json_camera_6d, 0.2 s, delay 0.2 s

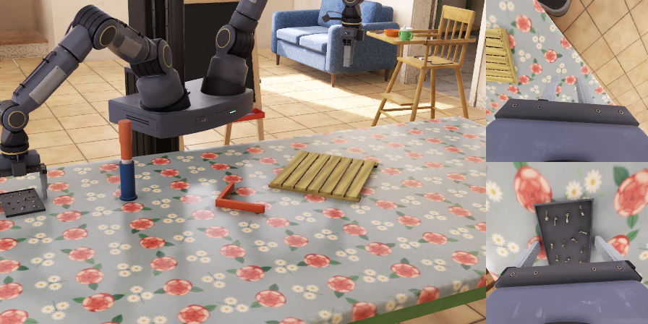R -580 94 1599, -3 93 36, 88 -15 45, 110. L 362 -344 2115, -2 93 36, 35 -33 88, 37. Base. Camera 1446, 2 -93 -36
{"right": {"position": [-0.580, 0.094, 1.599], "rotation": [-0.472, -0.329, 0.818, 0.881, -0.148, 0.449], "gripper": 0.110}, "left": {"position": [0.362, -0.344, 2.115], "rotation": [-0.935, -0.144, 0.324, 0.354, -0.326, 0.877], "gripper": 0.037}, "base": [0.000, 0.000, 0.000]}

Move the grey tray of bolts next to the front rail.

{"right": {"position": [-0.579, 0.094, 1.599], "rotation": [-0.472, -0.327, 0.819, 0.881, -0.150, 0.448], "gripper": 0.087}, "left": {"position": [0.363, -0.344, 2.115], "rotation": [-0.935, -0.144, 0.324, 0.354, -0.326, 0.877], "gripper": 0.037}, "base": [0.000, 0.000, 0.000]}
